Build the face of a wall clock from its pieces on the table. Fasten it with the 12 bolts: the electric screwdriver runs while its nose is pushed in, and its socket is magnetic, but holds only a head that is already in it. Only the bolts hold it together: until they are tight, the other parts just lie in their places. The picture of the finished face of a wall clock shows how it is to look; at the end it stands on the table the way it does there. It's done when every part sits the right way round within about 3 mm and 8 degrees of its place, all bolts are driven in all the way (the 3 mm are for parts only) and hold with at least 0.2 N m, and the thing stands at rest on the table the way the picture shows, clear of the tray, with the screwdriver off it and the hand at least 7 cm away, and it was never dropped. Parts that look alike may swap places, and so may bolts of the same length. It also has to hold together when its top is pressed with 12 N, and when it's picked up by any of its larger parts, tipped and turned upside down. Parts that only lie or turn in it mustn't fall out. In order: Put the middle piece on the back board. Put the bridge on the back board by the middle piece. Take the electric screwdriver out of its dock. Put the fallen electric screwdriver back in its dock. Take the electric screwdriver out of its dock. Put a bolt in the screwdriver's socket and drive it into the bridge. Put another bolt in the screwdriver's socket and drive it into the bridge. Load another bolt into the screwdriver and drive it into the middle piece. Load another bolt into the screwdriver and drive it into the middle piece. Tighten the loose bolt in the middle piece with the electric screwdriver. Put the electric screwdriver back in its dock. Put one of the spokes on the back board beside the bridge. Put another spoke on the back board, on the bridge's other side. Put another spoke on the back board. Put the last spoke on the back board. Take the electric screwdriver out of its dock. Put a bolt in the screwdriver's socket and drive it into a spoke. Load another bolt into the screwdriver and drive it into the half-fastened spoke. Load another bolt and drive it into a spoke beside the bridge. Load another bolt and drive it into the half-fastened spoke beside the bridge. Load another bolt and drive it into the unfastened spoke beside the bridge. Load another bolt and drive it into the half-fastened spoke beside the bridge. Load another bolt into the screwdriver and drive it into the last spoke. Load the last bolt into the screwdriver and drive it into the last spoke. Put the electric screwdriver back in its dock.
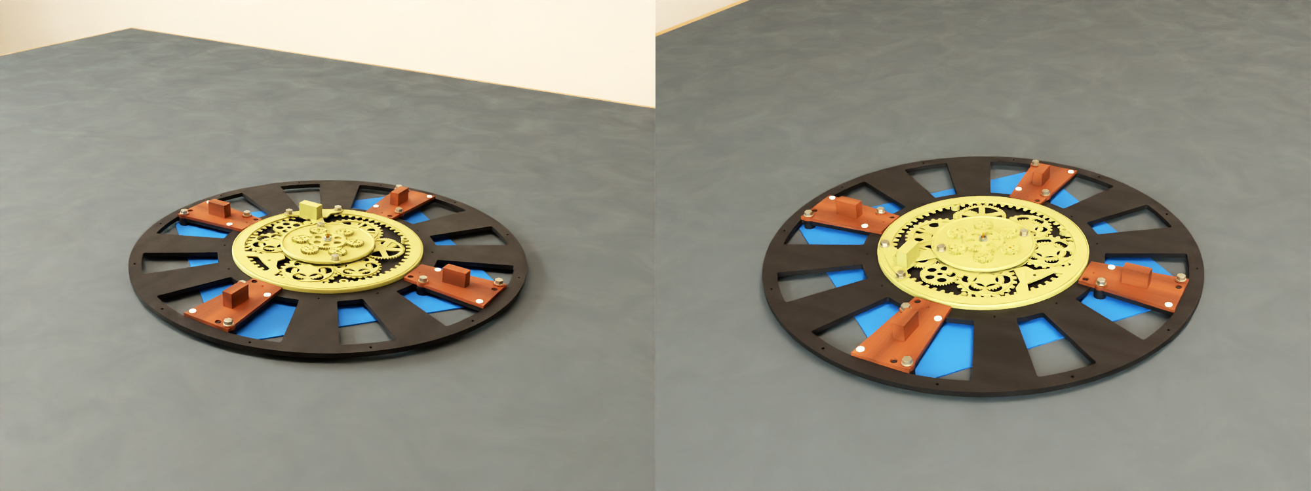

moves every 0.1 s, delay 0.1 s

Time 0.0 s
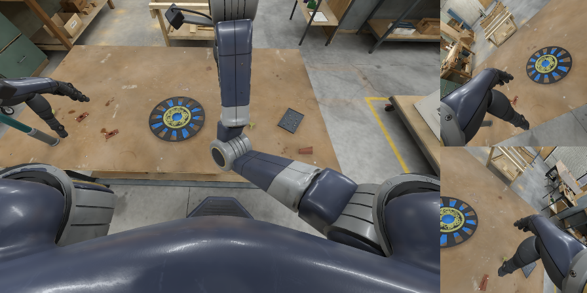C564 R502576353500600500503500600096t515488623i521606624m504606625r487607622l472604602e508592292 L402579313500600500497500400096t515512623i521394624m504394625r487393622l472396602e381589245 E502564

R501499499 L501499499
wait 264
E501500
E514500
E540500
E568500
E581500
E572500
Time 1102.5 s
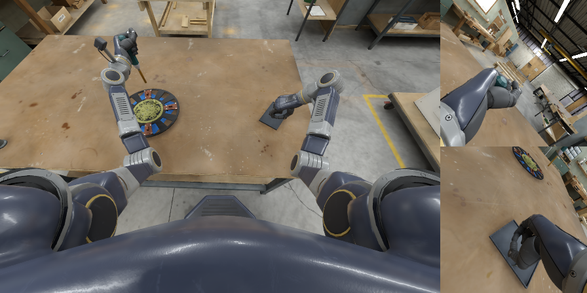C564 R568642357500600501402500521000t518541606i519553607m507545563r490543556l478542551e572615287 L422583413564502576576512436000t534434601i520459565m505461566r491466561l478467559e437616290 E500564

R486476496506514496500 L535493481499511501500m500494489
R484478494508517495500 L541492478499512500500
R484484492510519495500 L543492478499513500500t499499499
R485489491511519494500 L543491478499513501500
R486491490510518494500 L542490477499513501500
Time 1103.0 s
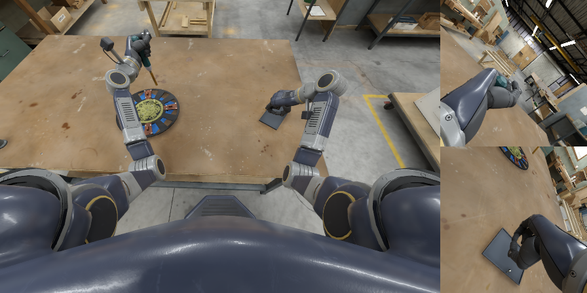C564 R561632356510599513412503547000t518541606i519553607m507545563r490543556l478542551e565622279 L441580403578503563562511423000t534434601i520459565m505461566r491466561l478467559e440619285 E500564

R486493490510518494500 L542490478499513500500t500499500
R486494491511518494500 L541491479499513500500
R486494491511518493500 L542492478499514501500
R485494490511518493500 L542492477499513501500m501494490
R484495490511516493500 L541492477499513500500
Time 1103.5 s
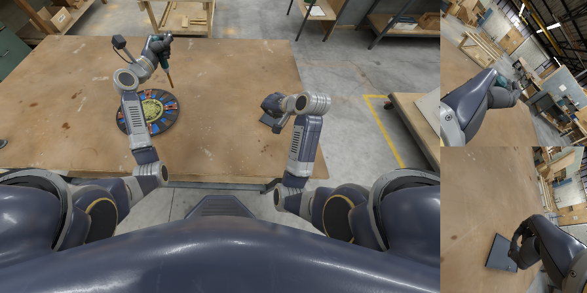C564 R554628352528593525434500575000t518541606i519553607m507545563r490543556l478542551e557628263 L464575391591504542542510410000t535435602i520459565m505461566r491466561l478467559e443622282 E500564

R484496490512511490500 L542491477499513500500
R483497490512504486500 L542491477499513501500
R483498489512498483500 L542492477499513501500t499498499
R483499489512495482500 L542492478499513501500m500494490
R482500489512495482500 L542491478499513501500
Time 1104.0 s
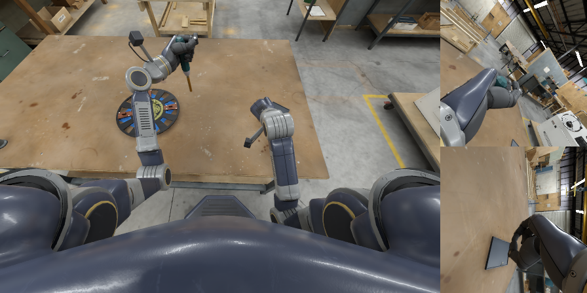C564 R545625347551577539445494583000t518541606i519553607m507545563r490543556l478542551e554630247 L488571378598504519519508402000t535435602i520459565m506461566r491466561l478467559e446622281 E500564

R482500490512495481500 L543491478499513500500
R483501491512496481500 L542491478499513500500
R484501493513496482500 L543492477499513501500m499494490
R483500496512495483500 L544492478499512501500
R483500499510496485500 L545492478499512501500
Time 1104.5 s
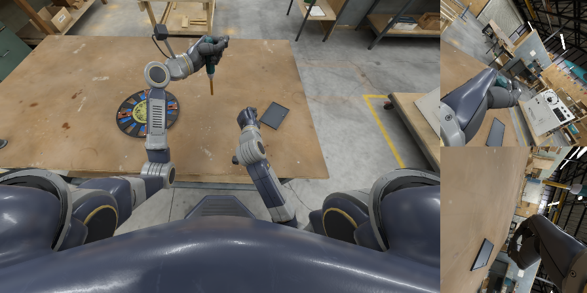C564 R536624344568545559436496577000t518541606i519553607m507545563r490543556l478542551e556629233 L511567365600504495495506400000t534435602i520459565m506461566r491466561l478467559e450621284 E500564

R483500504508497488500 L543493478500512500500e507494510
R482499512505498492500 L539498479500511500500
R484498517503499496500 L533504481499509501500
R486498518502499498500 L524512484t500498498
R488499515501499498500 L515515488
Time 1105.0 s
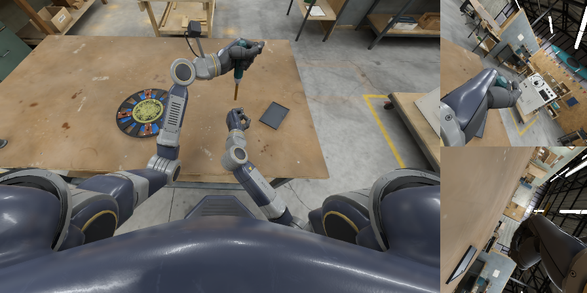C564 R527623348571523567432499573000t518541605i519553607m507545563r490543556l478542551e557630239 L533566353596504474474504404000t534435602i520459565m505461566r491466561l478467559e454618287 E500564

R492499510 L508512492
R495499505i503487490 L505507495501500500500m500494490
R498499502
Rt502513492 L501500498
Ll500492491
